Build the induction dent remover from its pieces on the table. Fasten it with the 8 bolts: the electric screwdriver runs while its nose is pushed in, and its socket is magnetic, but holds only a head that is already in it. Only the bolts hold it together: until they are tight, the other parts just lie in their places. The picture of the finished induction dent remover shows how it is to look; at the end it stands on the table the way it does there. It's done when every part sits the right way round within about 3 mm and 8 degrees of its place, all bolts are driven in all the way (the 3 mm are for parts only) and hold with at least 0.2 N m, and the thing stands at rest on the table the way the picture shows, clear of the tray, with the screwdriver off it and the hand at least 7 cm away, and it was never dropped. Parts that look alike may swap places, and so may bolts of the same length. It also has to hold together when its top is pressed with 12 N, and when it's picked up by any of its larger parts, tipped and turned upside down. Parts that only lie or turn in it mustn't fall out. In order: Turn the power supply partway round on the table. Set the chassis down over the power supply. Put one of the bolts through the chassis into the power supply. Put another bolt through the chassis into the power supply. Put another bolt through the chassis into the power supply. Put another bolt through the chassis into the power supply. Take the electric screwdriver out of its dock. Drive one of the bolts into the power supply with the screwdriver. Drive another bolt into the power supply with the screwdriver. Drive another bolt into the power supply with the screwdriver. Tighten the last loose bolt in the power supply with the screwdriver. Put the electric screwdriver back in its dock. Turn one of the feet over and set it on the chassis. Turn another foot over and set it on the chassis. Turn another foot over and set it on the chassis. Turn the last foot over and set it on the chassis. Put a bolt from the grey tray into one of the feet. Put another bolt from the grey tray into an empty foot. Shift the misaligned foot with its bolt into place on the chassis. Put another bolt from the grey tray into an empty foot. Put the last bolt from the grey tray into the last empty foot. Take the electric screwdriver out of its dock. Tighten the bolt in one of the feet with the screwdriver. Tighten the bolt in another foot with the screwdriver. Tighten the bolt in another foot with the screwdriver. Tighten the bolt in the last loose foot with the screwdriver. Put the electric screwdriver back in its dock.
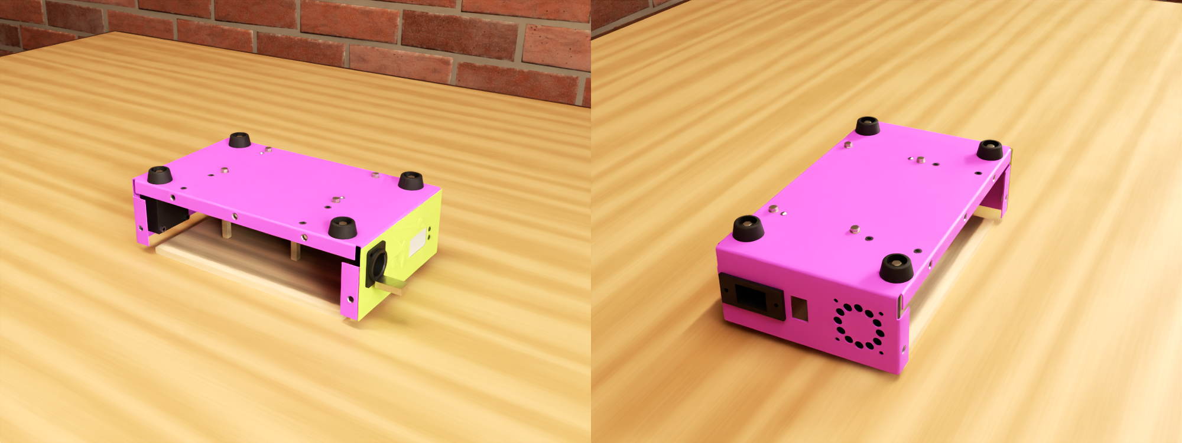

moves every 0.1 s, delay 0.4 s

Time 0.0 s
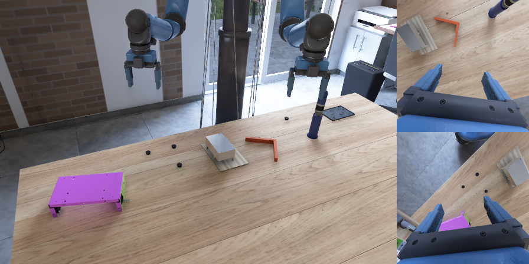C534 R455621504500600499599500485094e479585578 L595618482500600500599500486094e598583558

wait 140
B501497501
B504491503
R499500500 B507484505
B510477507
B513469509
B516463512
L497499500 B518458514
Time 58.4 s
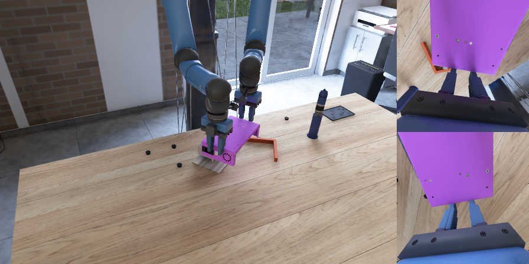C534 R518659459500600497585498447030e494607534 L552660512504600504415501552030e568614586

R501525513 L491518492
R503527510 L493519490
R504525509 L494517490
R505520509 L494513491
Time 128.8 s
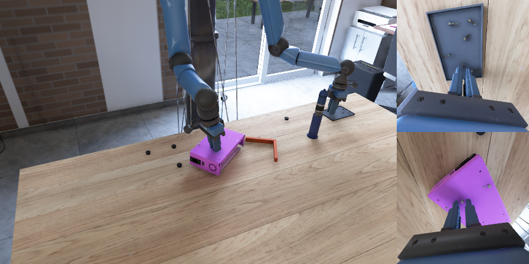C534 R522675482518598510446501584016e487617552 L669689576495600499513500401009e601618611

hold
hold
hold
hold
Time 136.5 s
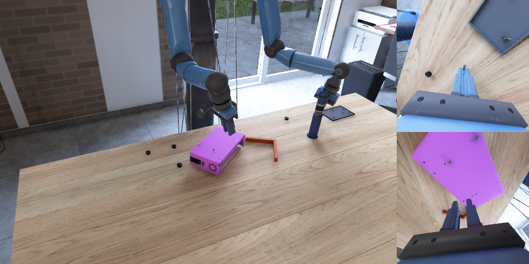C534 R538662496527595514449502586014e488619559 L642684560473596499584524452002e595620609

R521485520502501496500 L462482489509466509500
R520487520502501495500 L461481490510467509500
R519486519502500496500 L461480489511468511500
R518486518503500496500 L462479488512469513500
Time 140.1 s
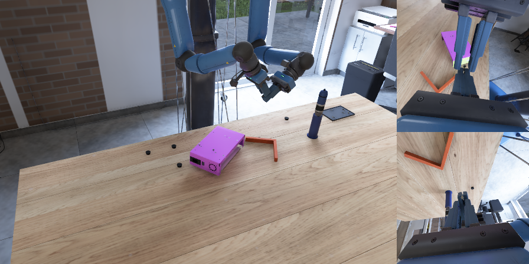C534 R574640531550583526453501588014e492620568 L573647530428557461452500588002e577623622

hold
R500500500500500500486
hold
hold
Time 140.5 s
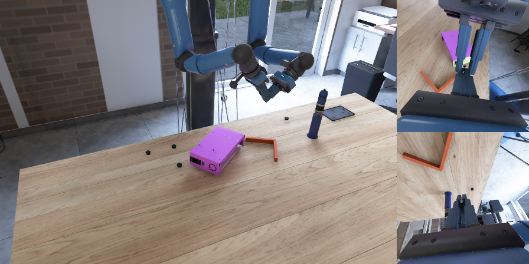C534 R574642531550583526453501588014e491620569 L573647530428557461452500588002e577623622

hold
L500500500
hold
hold
hold
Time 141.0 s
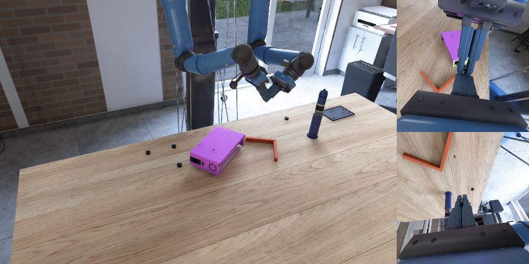C534 R574642531550583526453501588006e491620569 L573647530428557461452500588002e577623623

hold
hold
hold
hold
L500500500500500500520
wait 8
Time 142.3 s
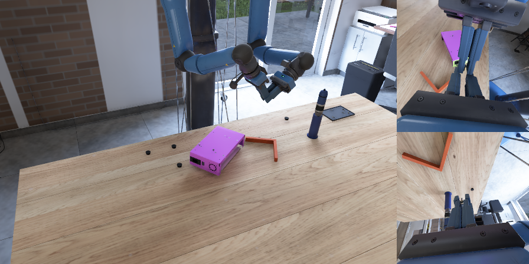C534 R574642531550583526453501588006e491620569 L573647530428557461452500588022e577623622

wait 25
R500499500 L502498501
R499497500 L504497503
R499495500 L506494504499501500500
R497495499 L510492506496503499503
R493496498499500500500 L515488508491506498500
R488498497499499501500 L519485509486509497492
R483501495498499502500 L527482509480510496500
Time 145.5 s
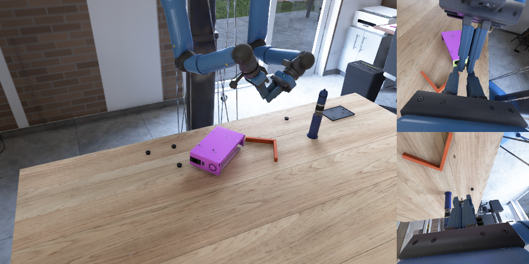C534 R574641531550583526453501588006e491620568 L574646531428557461452500588022e577623622

R480505493497500502500 L536482508476508495485
R480509493498501503500 L544486508477504495500
R480511493499502504500 L547493508481500495500
R482511492498502504500 L547503507485498494500
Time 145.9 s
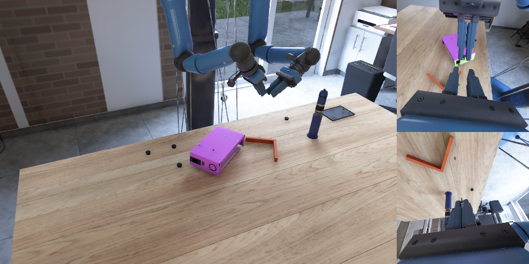C534 R570640530549584525453501588006e489621569 L582640535426553459462517591025e578623621

R483511492498501504500 L544514505489499491500
R484511493498501504500 L540527505493501488500
R485511494499502504500 L537537507497504486500
R486511494499501504500 L533544510501508482500
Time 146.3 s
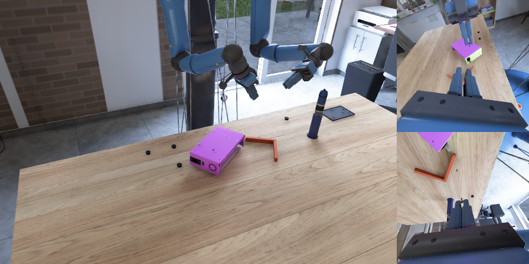C534 R561644526546586521454502589006e486622571 L601636539428545447469549582010e582622619

R485511494498501503500 L531546512503512479500
R485511495498501503500 L531543514502514477500
R484511496498501504500 L534539516500515475500
R483511495498501504500 L540532518497514474500
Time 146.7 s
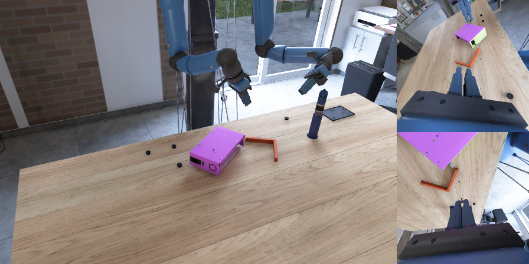C534 R554649523541589518456502590006e484622573 L619649543435553445483560578010e590621615

R482511495498501504500 L545523519495512475500
R481510495499501504500 L548515522494510476500
R481510495499501504500 L549510523493510477500
R482510495498501504500 L548511524495511478500
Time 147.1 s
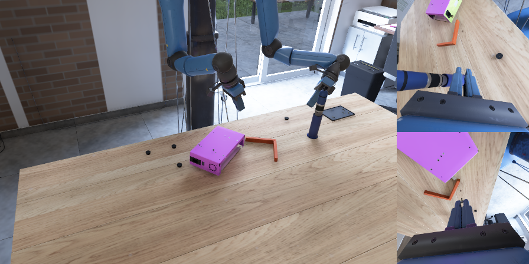C534 R547654521536592515457502590006e482622575 L633667549447574459522559578010e596620613

R483510495498501504500 L548514524497514478500
R483510496499501504500 L547515525499517478500
R483510497498501504500 L546516526501519477500
R483510497498501504500 L546515528502520477500
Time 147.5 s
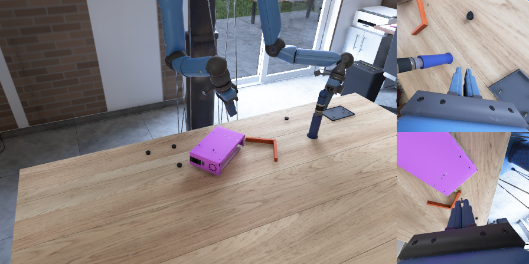C534 R538659518531594513458501591006e480622577 L654674560469586459554552566010e600619614

R483509496498501504500 L544513529503519478500
R484510496499501504500 L540509526503516481500
R486511497499501503500 L532507522503512484500
R492511498499501502500 L520507514502507489500
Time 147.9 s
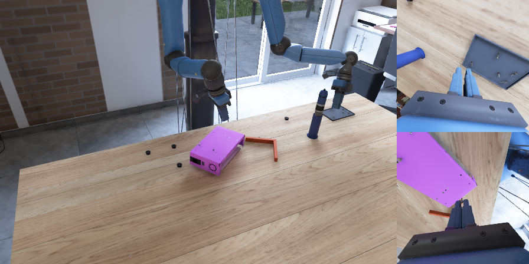C534 R531664516526596510460502592006e478623579 L674681572488593464584529546010e607617615

R496510499 L508507507501503494500
R498507500 L503506504
R499504500 L501504502500500499500
L500502500
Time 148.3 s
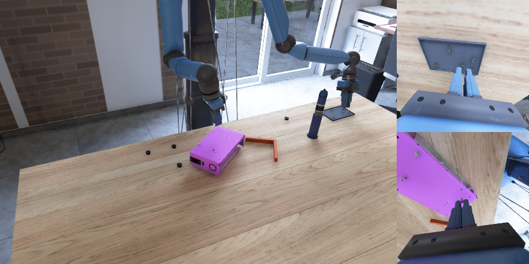C534 R525668515521597508461501592006e477623581 L690685583505595470596504526010e611616616

hold
hold
hold
hold
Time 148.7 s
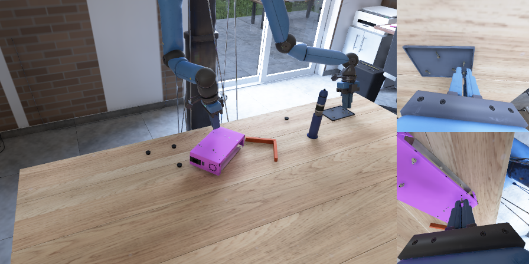C534 R524671514521598507461501592006e477623581 L691688585507595470597500524010e611616617

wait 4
R500501500
R500503500
R500505500
R500505500
R501505500
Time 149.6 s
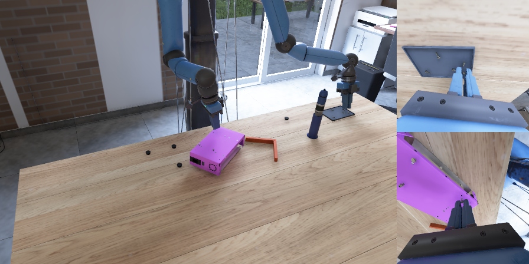C534 R524671514521598507461501592006e477623581 L691688584508595470597500524010e611616616

R501504500
R500502499
hold
R500502500
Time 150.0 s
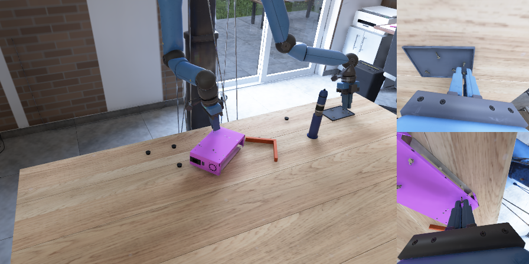C534 R524674514521598507461501592006e477623581 L691688584508595470597500524010e611616616

R500501500
hold
hold
R500500500
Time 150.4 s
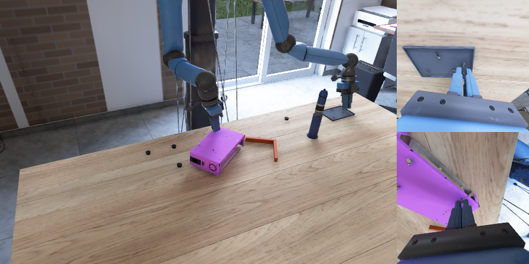C534 R524674514521598507461501592006e477623581 L691688585508595470597500524010e611616616

R500502500500500500514
R500502500500500500510
hold
hold
R500500501
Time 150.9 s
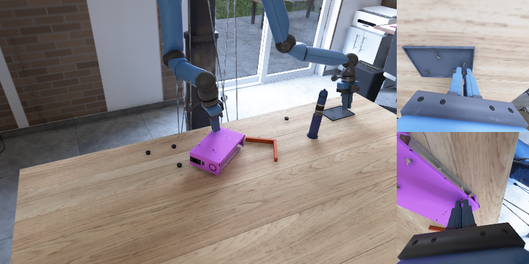C534 R524675514521598507461501592006e477623581 L691688585508595470597500524010e611616616

hold
hold
hold
hold
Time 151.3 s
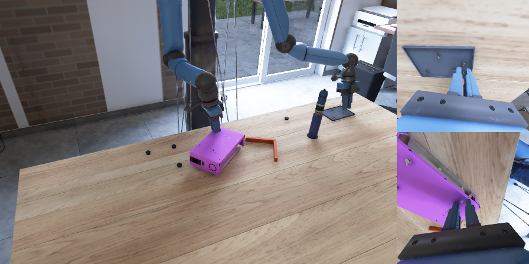C534 R524675514521598507461501592016e477623581 L691688584508595470597500524010e611616616

hold
hold
hold
hold
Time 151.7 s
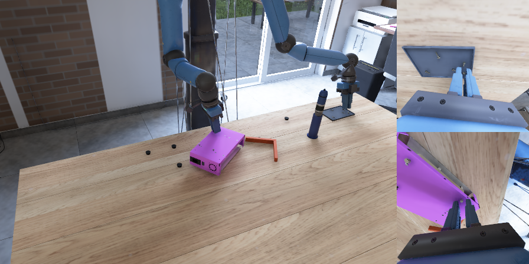C534 R524675514521598507461501592016e477623582 L691688584508595470597500524010e611616616

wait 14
L500502500
L500505500
L500507499
L500507499
L500506500
L500503500
L499502500
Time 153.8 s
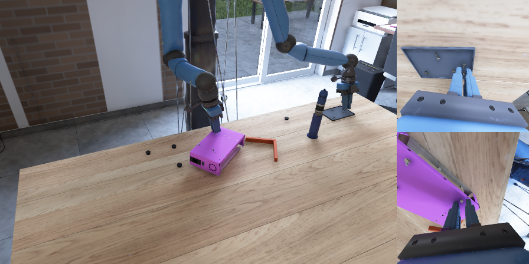C534 R524675514521598507461501592016e477623582 L691689584507595470597500524010e611616616

L499501500500500500497
hold
hold
hold
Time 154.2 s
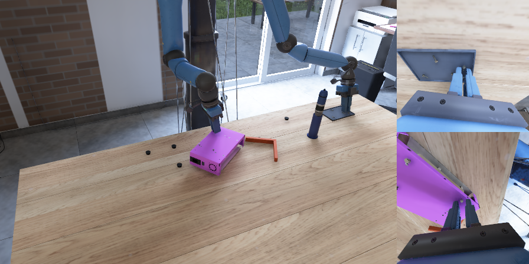C534 R524675514521598507461501592016e477623582 L691692584508595470597500524010e612615616

hold
L500501500500500500497
hold
hold
hold
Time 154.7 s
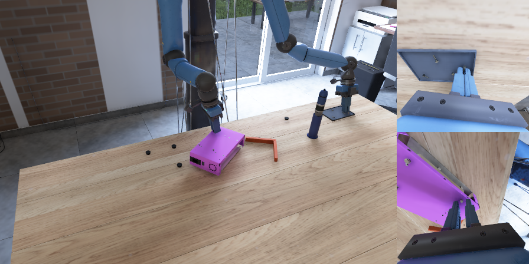C534 R524675514521598507461501592016e477623582 L691692584508595470597500524004e612615616

hold
L500501500500500500507
hold
hold
